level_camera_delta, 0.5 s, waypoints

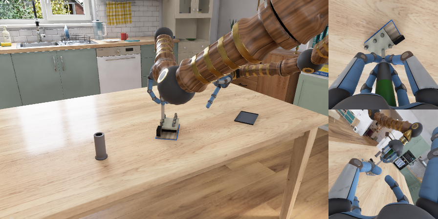R 228 331 1203, -71 0 -71, -71 0 71, 19, tips 0 -19 162, 146 0 157, 0 20 163, -146 0 158. L -4 381 1039, -1 100 -2, 0 -2 -100, 18, tips 0 20 176, 18 0 175, -1 -17 175, -19 1 175. Base. Camera 524, 0 38 93, 100 0 0

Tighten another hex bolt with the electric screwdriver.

R499500500499500501501t500500500i499500501m500500499r501500500 L500510499499500500486t500487492i478500486m501521486r522499486 B500500500
